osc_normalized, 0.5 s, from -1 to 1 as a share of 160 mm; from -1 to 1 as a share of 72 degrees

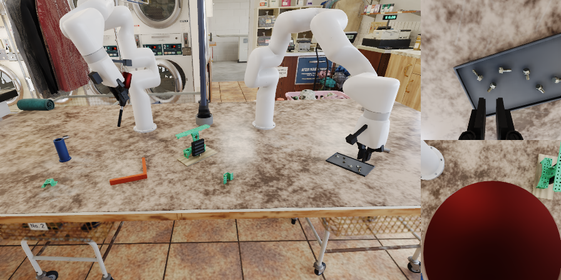R 383 -301 285, -27 25 -93, 64 77 2, 29. L 499 618 61, 0 1 -100, -93 -37 0, 12. Camera 1271 55 525, -89 -2 -45, 0 100 -3

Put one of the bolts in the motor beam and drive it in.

[-0.030, 0.691, 0.099, 0.117, 0.019, -0.365, 1.00, 0.011, 0.032, -0.110, 0.001, 0.001, -0.147, 0.73]
